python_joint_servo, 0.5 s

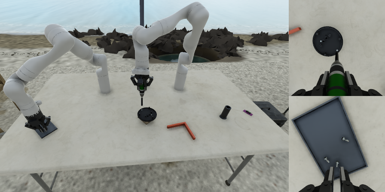R joints -14 52 40 89 -39 54 -91, 487 -645 43, 0 0 -100, -37 93 0, 10. L joints 21 37 -48 78 25 79 121, 383 -37 248, -5 2 -100, -18 -98 -1, 30. Camera 1085 -98 741, -78 9 -62, 9 100 2
right.servo_j([-0.238, 0.910, 0.705, 1.553, -0.685, 0.941, -1.593])
right.gripper.move(0.010)
left.servo_j([0.369, 0.647, -0.834, 1.358, 0.432, 1.376, 2.121])
left.gripper.move(0.030)

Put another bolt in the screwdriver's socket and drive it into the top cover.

right.servo_j([-0.239, 0.915, 0.698, 1.556, -0.687, 0.930, -1.580])
left.servo_j([0.370, 0.647, -0.834, 1.356, 0.431, 1.379, 2.121])
left.gripper.move(0.000)
